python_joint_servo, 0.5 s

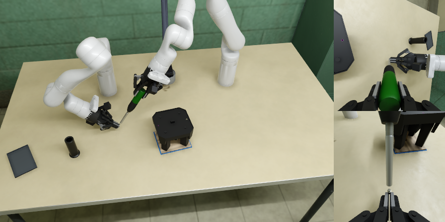R joints 6 58 54 127 112 -88 11, 360 -291 59, 0 71 -71, 100 0 0, 2. L joints 82 31 54 97 -60 60 -5, 360 -151 249, -2 -51 -86, 0 -86 51, 31. Camera 1292 -143 1121, -68 7 -73, 12 99 -1
right.servo_j([0.100, 1.010, 0.947, 2.215, 1.954, -1.542, 0.195])
right.gripper.move(0.002)
left.servo_j([1.431, 0.539, 0.939, 1.690, -1.056, 1.047, -0.091])
left.gripper.move(0.031)

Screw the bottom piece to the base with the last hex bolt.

right.servo_j([0.099, 1.010, 0.947, 2.215, 1.954, -1.542, 0.196])
right.gripper.move(0.000)
left.servo_j([1.428, 0.548, 0.928, 1.693, -1.070, 1.036, -0.083])
left.gripper.move(0.000)
